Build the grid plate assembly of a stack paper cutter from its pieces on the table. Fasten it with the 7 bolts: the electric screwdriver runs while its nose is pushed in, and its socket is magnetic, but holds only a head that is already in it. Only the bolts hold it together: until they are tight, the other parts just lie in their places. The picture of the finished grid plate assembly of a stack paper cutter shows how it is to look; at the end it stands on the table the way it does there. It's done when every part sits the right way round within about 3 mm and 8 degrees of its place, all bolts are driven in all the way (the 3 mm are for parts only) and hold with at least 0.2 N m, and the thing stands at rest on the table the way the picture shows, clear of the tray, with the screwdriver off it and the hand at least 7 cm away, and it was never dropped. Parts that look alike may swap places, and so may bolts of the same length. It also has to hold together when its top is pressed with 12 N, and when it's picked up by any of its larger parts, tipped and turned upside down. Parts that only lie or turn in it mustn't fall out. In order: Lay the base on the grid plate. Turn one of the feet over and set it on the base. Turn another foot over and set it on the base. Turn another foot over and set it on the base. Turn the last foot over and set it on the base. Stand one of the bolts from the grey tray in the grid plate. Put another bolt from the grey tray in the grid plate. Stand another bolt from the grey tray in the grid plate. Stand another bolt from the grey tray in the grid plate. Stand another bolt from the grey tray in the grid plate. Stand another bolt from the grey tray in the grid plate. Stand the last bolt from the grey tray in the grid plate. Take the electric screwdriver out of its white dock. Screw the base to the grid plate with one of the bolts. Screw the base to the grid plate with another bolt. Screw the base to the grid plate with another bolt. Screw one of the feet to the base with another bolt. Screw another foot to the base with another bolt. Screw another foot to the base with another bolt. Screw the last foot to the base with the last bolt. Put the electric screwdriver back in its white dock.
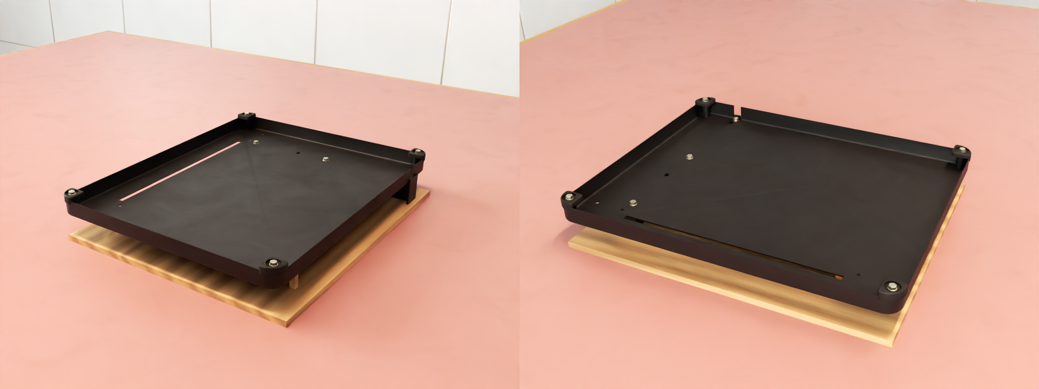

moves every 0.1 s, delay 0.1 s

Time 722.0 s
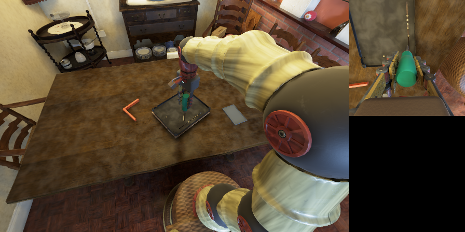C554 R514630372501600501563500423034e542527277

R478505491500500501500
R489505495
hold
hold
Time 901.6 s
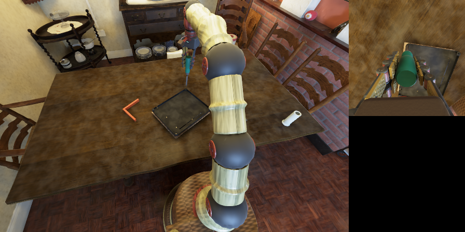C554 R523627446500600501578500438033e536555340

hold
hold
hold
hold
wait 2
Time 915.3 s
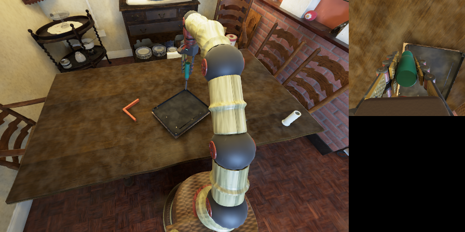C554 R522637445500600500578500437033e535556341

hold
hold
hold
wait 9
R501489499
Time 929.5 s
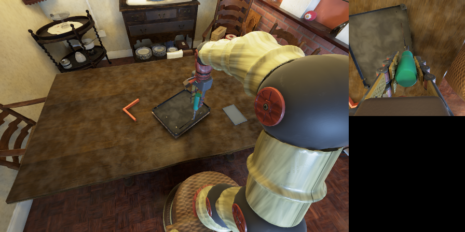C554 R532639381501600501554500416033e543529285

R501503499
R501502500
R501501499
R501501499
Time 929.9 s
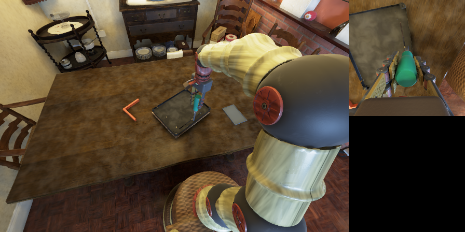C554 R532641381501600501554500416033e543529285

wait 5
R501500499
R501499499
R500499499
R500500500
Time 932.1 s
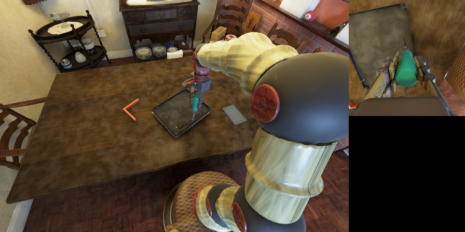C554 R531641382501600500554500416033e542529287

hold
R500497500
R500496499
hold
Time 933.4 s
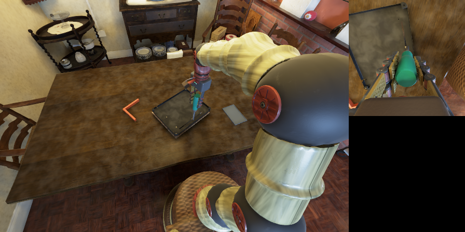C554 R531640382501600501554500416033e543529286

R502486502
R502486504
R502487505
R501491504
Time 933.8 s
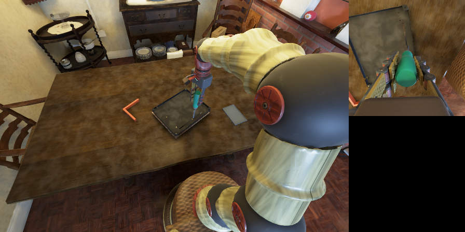C554 R532636383500600501554500416033e543528285

hold
hold
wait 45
R501498498
R503498496502499502500
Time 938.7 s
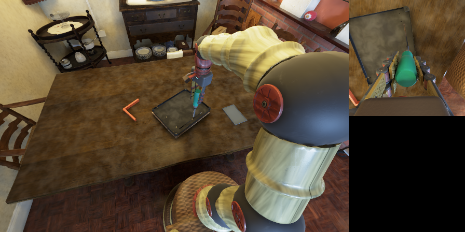C554 R532635384501600501554500416033e543528286

R505497493504497503500
R509496490506495504500
R510496488507494505500
R509498490506495505500
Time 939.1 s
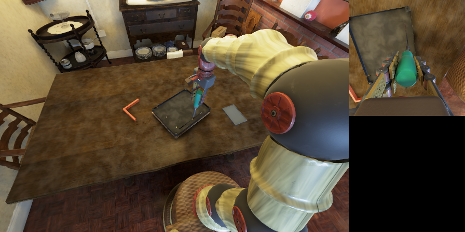C554 R533634381497600505557506418033e544528280

R507499493504496503500
R504499497
hold
hold
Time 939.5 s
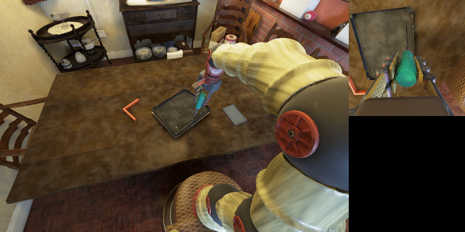C554 R536635379491599511561514422033e545527274

hold
hold
hold
hold
hold
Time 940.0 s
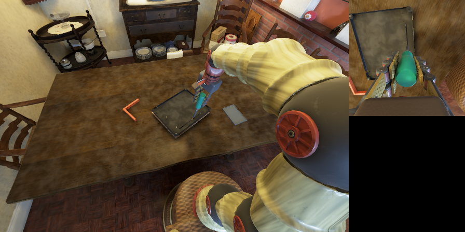C554 R536635379492599511561514422033e545527274

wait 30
R499502498500501501500
R497508498
R495512497500502500500
R497508498
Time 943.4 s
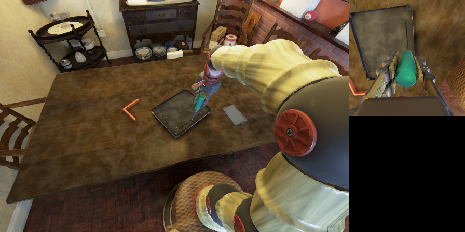C554 R535637379491599511560514422033e545527274

R499502498
hold
hold
hold
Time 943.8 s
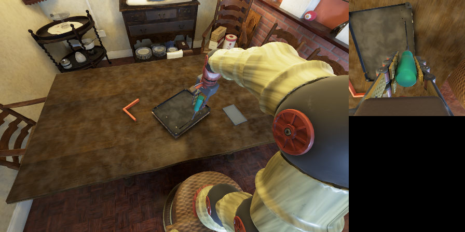C554 R534639378492599511559514421033e545528275

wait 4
R500500499
R500502500
R500502500
hold
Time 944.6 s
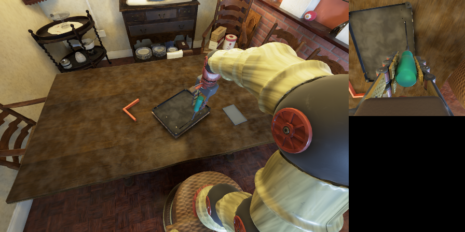C554 R534640379492599511559514421033e545528275

hold
hold
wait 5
R501498499
R501500499
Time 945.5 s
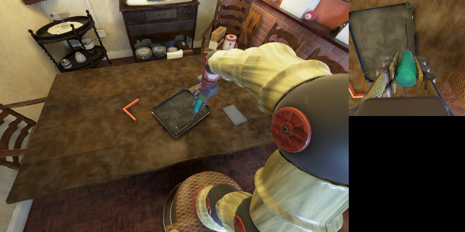C554 R534640379492599511559514421033e545528276

R501501499
hold
hold
hold
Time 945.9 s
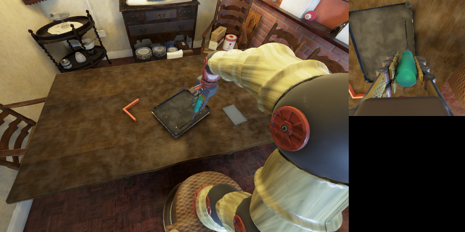C554 R534641379492599511559514421033e545528276

hold
hold
hold
hold
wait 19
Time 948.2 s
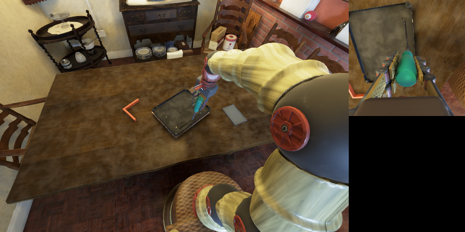C554 R534641379492599511559514421033e545528276

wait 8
R500497500
R501495500
R501492499
R501489499
R500488501499500499500
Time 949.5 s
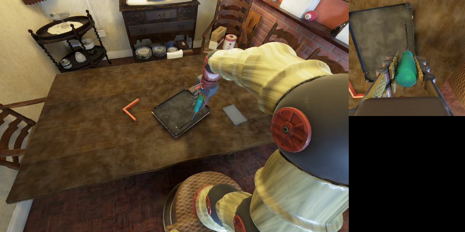C554 R534640378492599511559514421033e545528276

R499488505497500497500
R497488509494500496500
R495488512494500495500
R496490510495500496500
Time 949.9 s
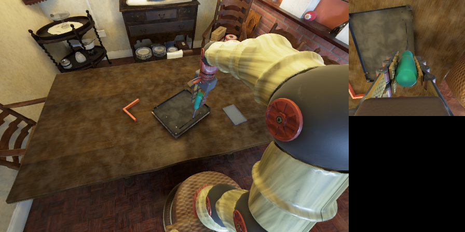C554 R533635382496600506560507420033e544528279

R497492506496500497500
R499494502
hold
R501498499500500500500
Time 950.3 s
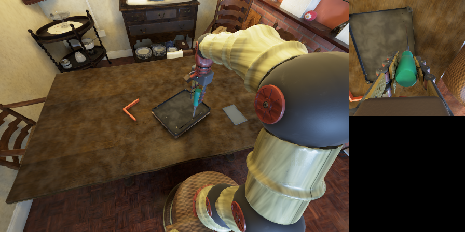C554 R532633384500600501560501420033e543528285

hold
hold
hold
hold
R501498499
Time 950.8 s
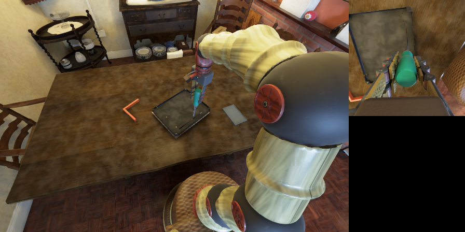C554 R532633384500600501560501420033e543528285

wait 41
R499500499
R496507500
R492514500
R493513500
R496505500
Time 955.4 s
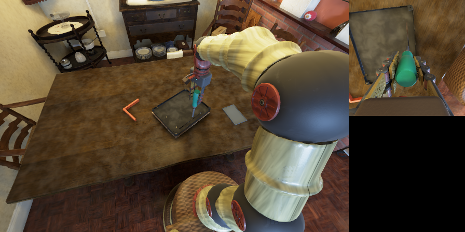C554 R530637384500600501560500420033e542529287

hold
R501497498
hold
hold
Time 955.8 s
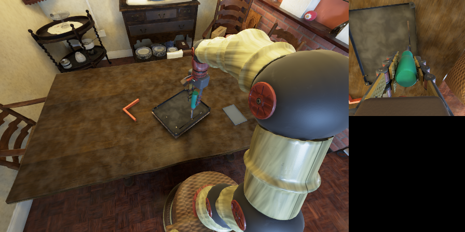C554 R529639384500600501560501420033e542529288

hold
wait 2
R501500499
R502502499
R502502499
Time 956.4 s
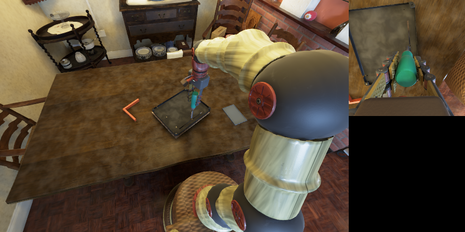C554 R529639384500600501560501420033e542529288

R501500500
hold
hold
hold
hold
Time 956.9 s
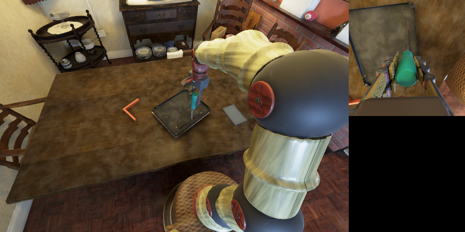C554 R529640384500600501560501420033e542529288

hold
hold
hold
hold
R501498498
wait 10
R501498500
hold
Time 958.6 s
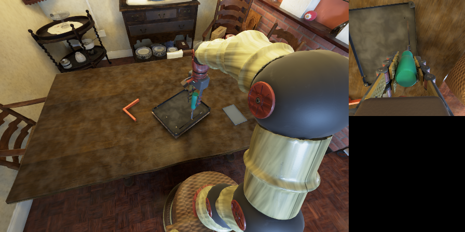C554 R529640384500600501560501420033e542529288

hold
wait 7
R501499499
R501500499
R501500499
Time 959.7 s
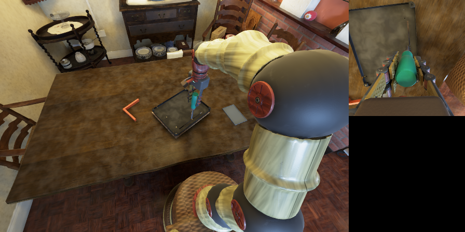C554 R529641384500600501560501420033e542529288

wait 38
R500497499
R500496499
R501495499
hold
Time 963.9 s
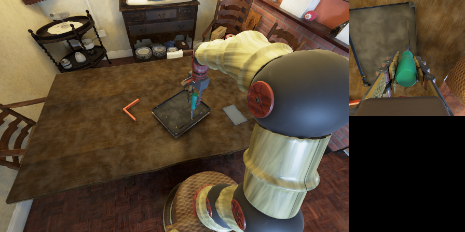C554 R529641384500600501560500420033e542529288

R501497499
hold
hold
hold
hold
hold
hold
hold
hold
R501498499
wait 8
R501498499
R501500499
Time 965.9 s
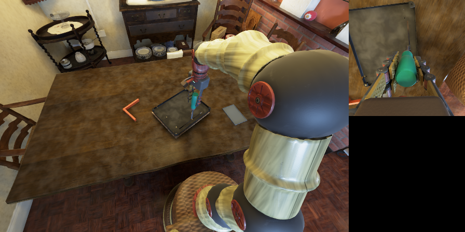C554 R529641384500600501560501420033e542529288

hold
R501499499
hold
hold
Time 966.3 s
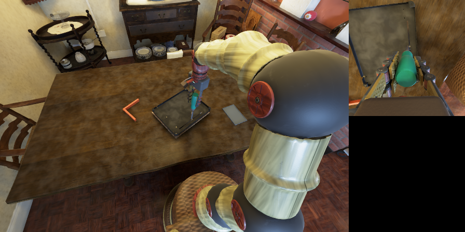C554 R529641384500600501560501420033e542529288

hold
hold
hold
hold
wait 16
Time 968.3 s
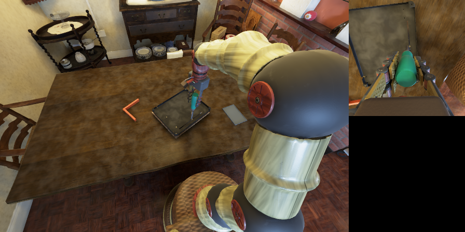C554 R529641384500600501560501420033e542529288

hold
hold
hold
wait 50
R501496499
